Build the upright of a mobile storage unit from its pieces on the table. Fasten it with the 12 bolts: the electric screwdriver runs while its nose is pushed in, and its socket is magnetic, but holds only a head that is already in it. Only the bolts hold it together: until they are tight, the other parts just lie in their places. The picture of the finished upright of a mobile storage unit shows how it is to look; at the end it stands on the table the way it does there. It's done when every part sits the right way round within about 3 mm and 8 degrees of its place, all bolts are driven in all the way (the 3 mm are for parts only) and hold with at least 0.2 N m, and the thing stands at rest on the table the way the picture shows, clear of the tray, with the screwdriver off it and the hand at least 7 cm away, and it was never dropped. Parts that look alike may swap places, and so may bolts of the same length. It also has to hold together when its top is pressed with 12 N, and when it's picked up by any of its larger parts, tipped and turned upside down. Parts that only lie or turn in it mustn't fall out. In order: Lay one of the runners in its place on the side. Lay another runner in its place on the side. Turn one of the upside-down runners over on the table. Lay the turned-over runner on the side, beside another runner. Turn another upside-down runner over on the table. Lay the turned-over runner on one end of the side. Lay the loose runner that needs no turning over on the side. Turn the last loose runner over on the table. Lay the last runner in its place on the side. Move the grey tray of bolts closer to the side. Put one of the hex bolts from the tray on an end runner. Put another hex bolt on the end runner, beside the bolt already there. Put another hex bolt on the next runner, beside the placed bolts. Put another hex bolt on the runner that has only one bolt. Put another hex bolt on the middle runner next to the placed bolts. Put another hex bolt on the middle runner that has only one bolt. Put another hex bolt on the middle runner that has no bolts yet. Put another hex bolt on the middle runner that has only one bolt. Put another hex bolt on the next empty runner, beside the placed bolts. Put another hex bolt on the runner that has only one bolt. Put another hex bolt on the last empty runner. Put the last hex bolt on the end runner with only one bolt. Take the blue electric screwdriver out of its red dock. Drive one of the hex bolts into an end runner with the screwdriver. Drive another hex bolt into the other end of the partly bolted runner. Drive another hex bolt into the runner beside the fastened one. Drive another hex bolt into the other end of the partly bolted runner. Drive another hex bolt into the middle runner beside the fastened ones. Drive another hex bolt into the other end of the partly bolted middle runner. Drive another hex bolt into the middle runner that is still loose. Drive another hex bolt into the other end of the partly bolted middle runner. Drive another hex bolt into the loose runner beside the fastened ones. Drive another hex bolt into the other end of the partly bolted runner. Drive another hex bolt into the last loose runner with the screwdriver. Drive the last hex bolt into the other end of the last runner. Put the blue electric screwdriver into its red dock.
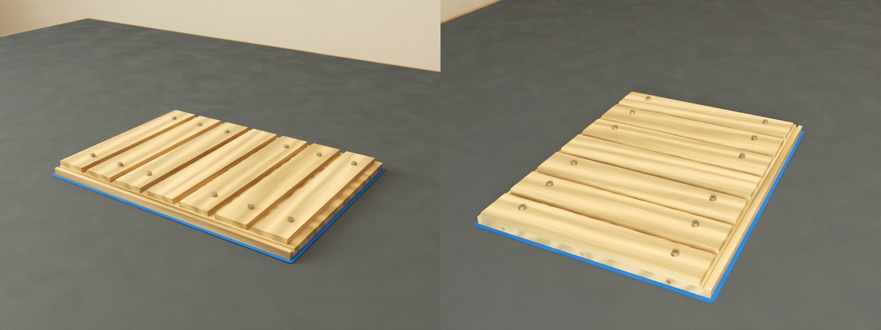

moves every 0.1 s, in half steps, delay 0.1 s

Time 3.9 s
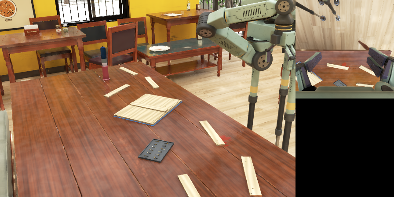C523 R635601561500600500540500408120e569565617

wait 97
R500494500
R500480500e500480500
R500468500e500464500
R500466500e498462500
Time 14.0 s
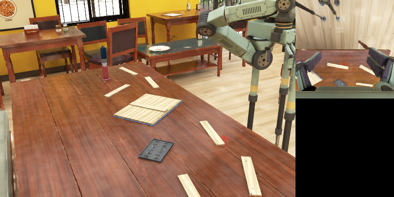C523 R635597561500600500540500409120e569561617

R500472500
hold
hold
hold
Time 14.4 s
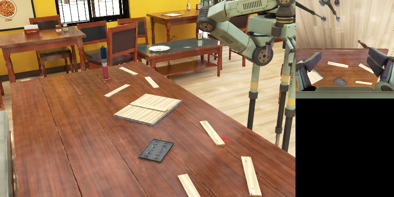C523 R635593561500600500540500408120e569558617

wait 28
B500498500
B501495500
B502490500
B503484500
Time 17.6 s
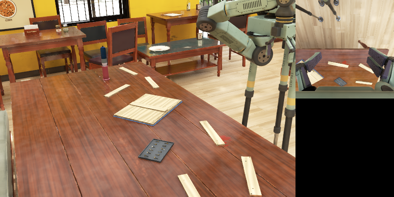C523 R634593562500600500540500408120e568558619

B504479500
B504475499
B505471499
B506468500
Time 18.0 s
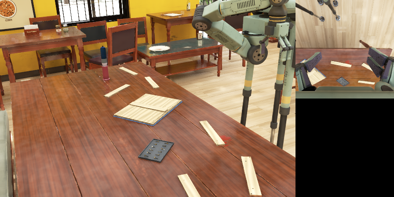C523 R629593570500600500540500408120e562558628

B507465500
B507463499
B507460499
B507458500
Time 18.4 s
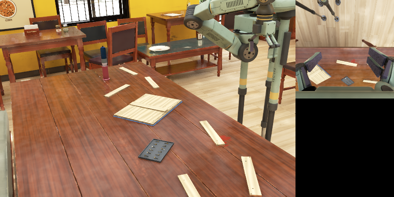C523 R619593583500600500540500408120e552558642

B507458500
B507457499
B508458499
B508459499
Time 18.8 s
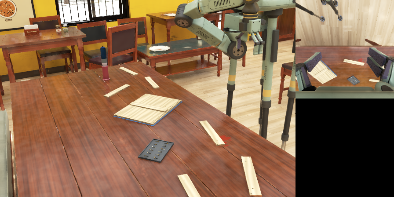C523 R609593600500600500540500408120e542558658

B507460500
B506462500
B506465499
B506468499
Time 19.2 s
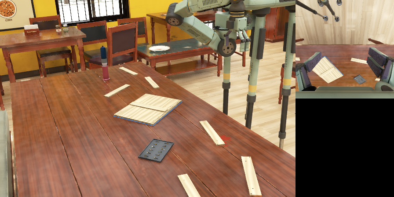C523 R599593614500600500540500408120e532558672

B505472500
B504476500
B504480500
B503484500
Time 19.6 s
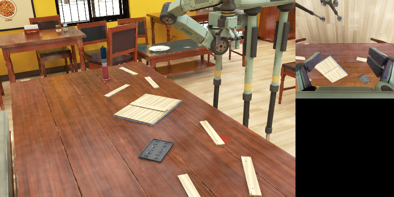C523 R592593624500600500540500408120e526558682

B502489500
B501494500
hold
hold
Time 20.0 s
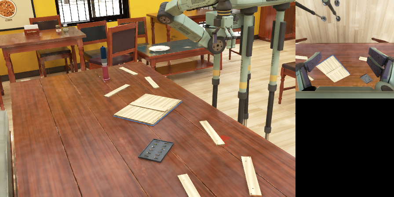C523 R590593628500600500540500408120e524558684

hold
hold
hold
hold
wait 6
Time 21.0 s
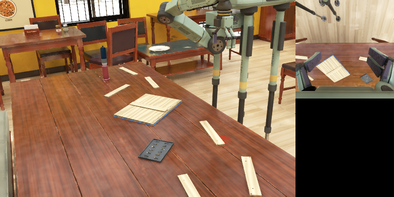C523 R590593628500600500540500408120e524558684

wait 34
R495502505500508500500e495506503
R488506511500516500460e487516505
R480512521500528500460e477530509
R472518531500540500460e476528528
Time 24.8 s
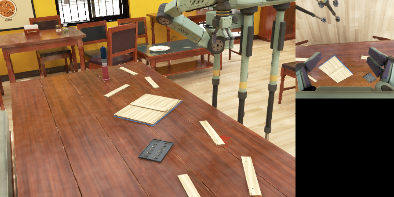C523 R588594630500600500528500404114e522561686

R466524539500552500460
R461526544500560500460
R459524544500562500460
R459524544502560500466
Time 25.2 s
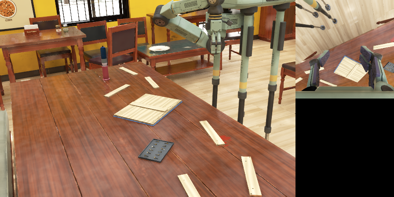C523 R579600639500600499486499401076e518563701

R459524544502560500500
R459524544500560500500
R459524546500562500500e493526569
R461524546502562500500
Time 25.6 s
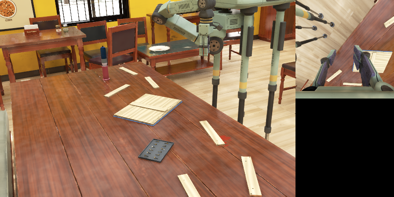C523 R570605649500600499442499418052e517566720

R459526544502560500500
R460526548500562500500
R460524550500560502500
R460524548500562502500
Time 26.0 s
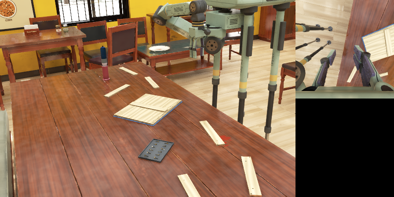C523 R561611660500600499412500453052e521568739

R459524544500562500500
R457524545502560500500
R456526543502560500500
R458526540500562500500
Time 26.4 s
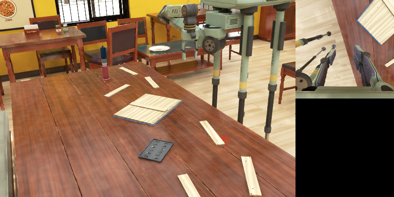C523 R553616668500600500400500493052e528570752

R458524542500562502500
R459524544500560502500
R461524544500560500500
R461524544500560500500
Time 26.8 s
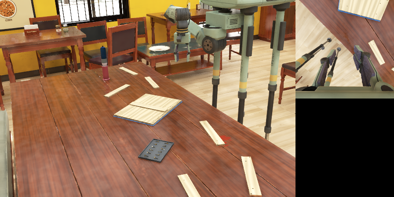C523 R543622679501600499410501544052e542571769

R459526546500562502500
R459524546500562502500e547506536
R457522547502560502500e528530533
R457524545500560500500
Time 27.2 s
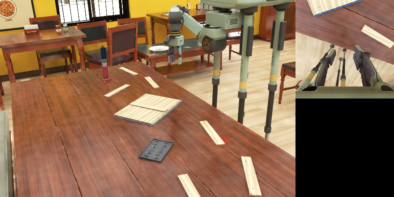C523 R534627689500600500440500580052e551575777

R457526545500562500500e534510525
R457526547502562502500
R461526544502560502500
R461526544500562502500e534500515
